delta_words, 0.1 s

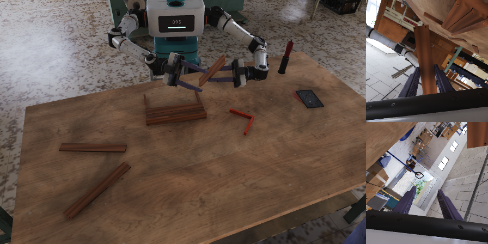R 73 590 822, 77 -7 -63, 28 -86 43, 62. L 135 719 1052, -99 -4 -13, 8 59 -81, 41. Base. Camera 1693, 0 70 71, 100 0 0

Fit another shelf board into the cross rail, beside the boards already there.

R right 8 down 5 away 27 tipnear 5 ccw 7 tipleft 2 L left 2 up 2 near 2 tipnear 1 cw 1 tipleft 1 close 10 B500500500
